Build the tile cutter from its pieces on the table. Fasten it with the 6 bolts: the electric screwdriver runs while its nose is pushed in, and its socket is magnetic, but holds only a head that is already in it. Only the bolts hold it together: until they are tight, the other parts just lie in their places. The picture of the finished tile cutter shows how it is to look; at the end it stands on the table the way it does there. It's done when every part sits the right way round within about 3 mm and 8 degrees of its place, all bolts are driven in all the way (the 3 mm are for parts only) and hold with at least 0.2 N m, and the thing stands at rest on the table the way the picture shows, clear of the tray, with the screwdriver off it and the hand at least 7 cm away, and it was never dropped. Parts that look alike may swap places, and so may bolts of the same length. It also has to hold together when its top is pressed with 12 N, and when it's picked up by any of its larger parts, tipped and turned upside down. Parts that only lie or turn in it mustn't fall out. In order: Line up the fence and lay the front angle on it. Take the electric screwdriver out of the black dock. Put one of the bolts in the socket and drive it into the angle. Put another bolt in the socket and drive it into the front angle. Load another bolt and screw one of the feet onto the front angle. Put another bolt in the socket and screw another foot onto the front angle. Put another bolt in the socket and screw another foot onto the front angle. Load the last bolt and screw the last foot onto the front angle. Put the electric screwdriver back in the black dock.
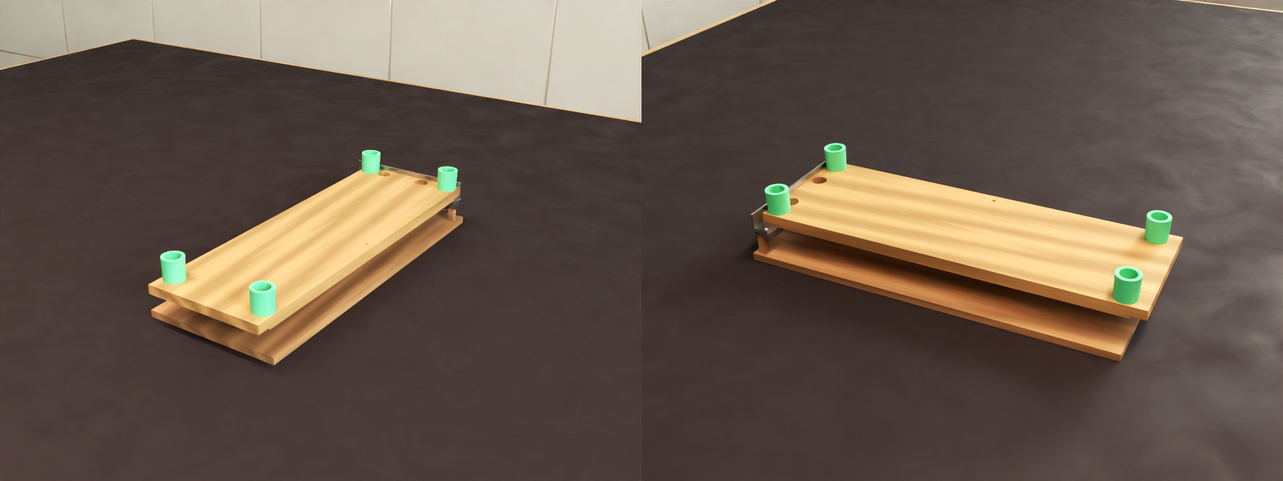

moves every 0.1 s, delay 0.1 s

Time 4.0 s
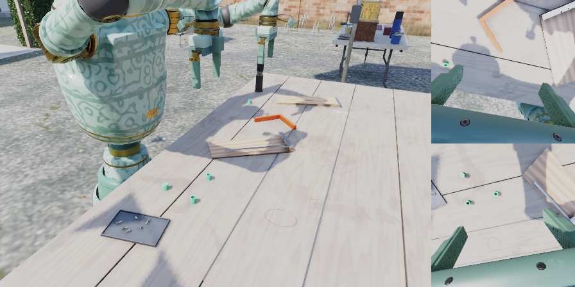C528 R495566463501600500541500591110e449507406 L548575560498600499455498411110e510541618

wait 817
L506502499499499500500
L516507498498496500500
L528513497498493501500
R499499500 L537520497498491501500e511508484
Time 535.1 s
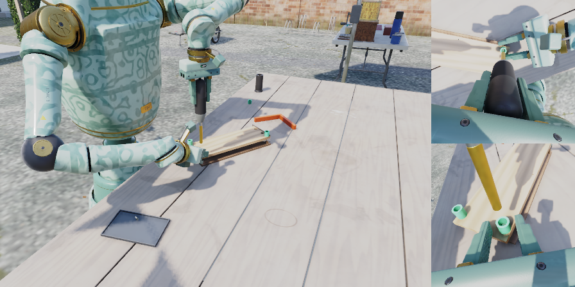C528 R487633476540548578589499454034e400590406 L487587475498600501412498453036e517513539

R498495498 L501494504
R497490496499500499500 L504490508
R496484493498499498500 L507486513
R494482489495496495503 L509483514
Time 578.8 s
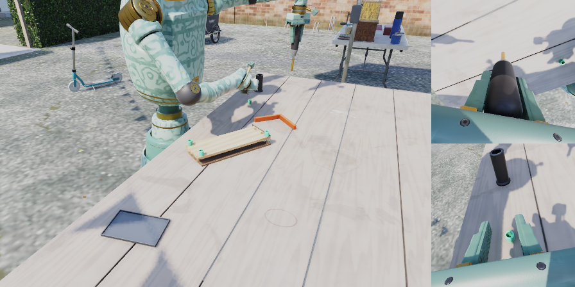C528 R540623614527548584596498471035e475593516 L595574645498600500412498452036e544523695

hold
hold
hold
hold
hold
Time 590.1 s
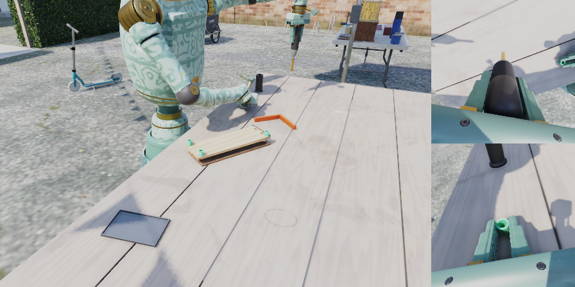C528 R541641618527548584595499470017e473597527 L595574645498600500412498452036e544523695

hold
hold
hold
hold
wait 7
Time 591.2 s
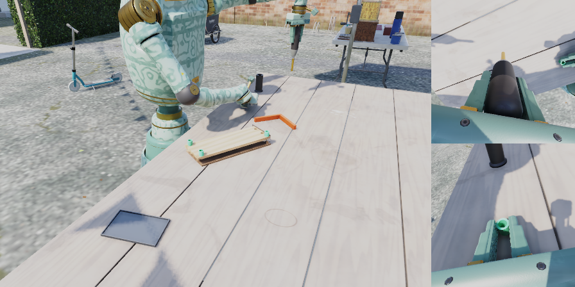C528 R541641618527548584595499470017e473597527 L595574645498600500412498452036e544523695

hold
R499499500
R499495500 L496498495
R500490500 L492497487
R500482498 L487495476
R499475495 L482493466
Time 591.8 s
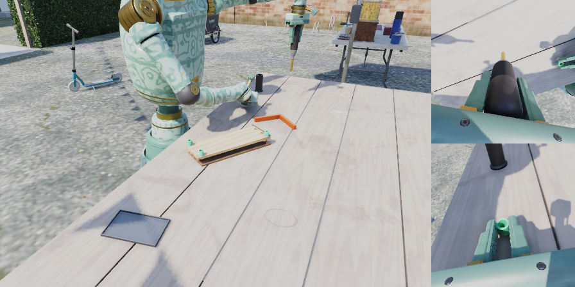C528 R541638618527548584595499470017e473597526 L593573642498600500412498452036e544523695

R498476486500501500500 L478493459
R497480475500502500500 L476494456
R496486463 L476494456
R495490455500502500500 L476493456
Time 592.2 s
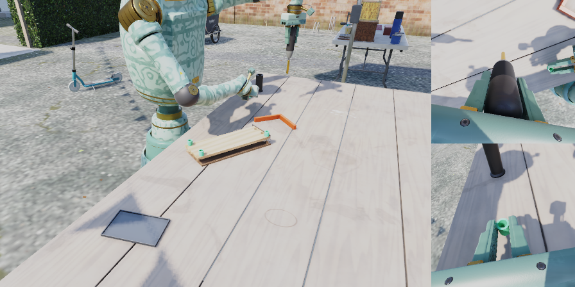C528 R541629611528548583595499468017e473595517 L584571624498600501412498452036e548520688

R494492451500502500500 L476493456
R493493450501502500500 L476493456
R494493450501502500500 L476493455
R494493450500502500500 L477494456
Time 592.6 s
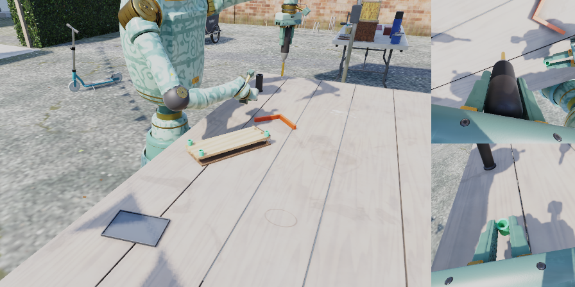C528 R538626590531548582594499465017e466592502 L574569605498600501412498452036e554516676

R495494451500502500500 L477494456
R495494450500502500500 L477494456
R495494450500502500500 L476494455
R494494451500502500500 L476493455
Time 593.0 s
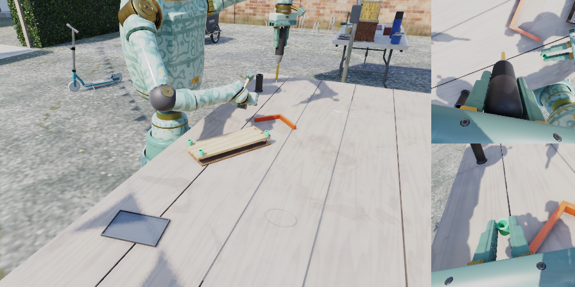C528 R536623568534548581592499462017e457588489 L565567587497600501412498452036e557511660

R494494452501502500500 L477493456
R495494451500502500500 L477493456
R496493450500502500500 L477493456
R495492451500502500500 L477493456499501500500
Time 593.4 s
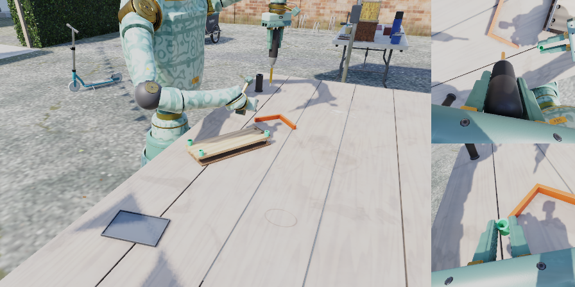C528 R534621550536548580591499459017e448582480 L556565570497600501412498452036e557507642

R494493451500502500500 L476493455
R494494452500502500500 L476494456
R495499459500502500500 L480499463
R496506468500502500500 L485505471
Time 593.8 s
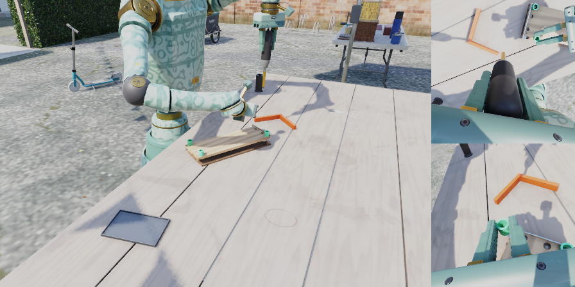C528 R532618526539548578590499456017e441576474 L545564549497600501412498453036e552504623

R498515481 L491514482
R499521492 L497520492
R500521499 L500519498
R500515500 L500514501
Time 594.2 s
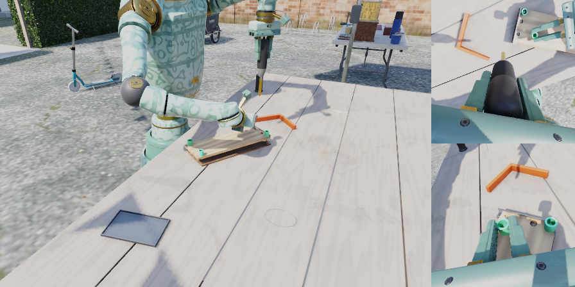C528 R531624519540548578589499455017e439577474 L542569542498600501412498453036e550508614

R499507500 L500506501
R499502500 L500501501
hold
hold
hold
